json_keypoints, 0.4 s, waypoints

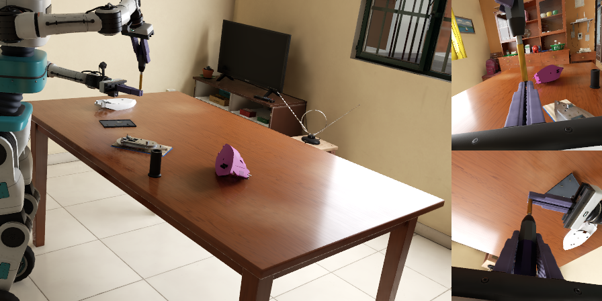R 511 171 328, 27 37 -89, -80 59 0, 29. L 502 167 182, 76 -65 0, -65 -76 0, 2. Base. Camera 335 -2084 726, 24 92 -32, 97 -21 12
{"right": {"points": [478.4, 126.1, 434.2, 530.8, 156.4, 327.8, 491.4, 185.6, 327.9]}, "left": {"points": [411.0, 245.6, 182.4, 494.4, 158.6, 182.2, 509.1, 175.6, 182.1]}, "base": [0.0, 0.0, 0.000]}

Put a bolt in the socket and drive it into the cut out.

{"right": {"points": [478.2, 125.8, 434.0, 526.6, 158.8, 327.5, 495.3, 182.0, 327.6]}, "left": {"points": [411.1, 245.9, 188.2, 493.5, 157.7, 188.2, 510.1, 176.9, 188.1]}, "base": [-0.1, 0.0, 0.000]}
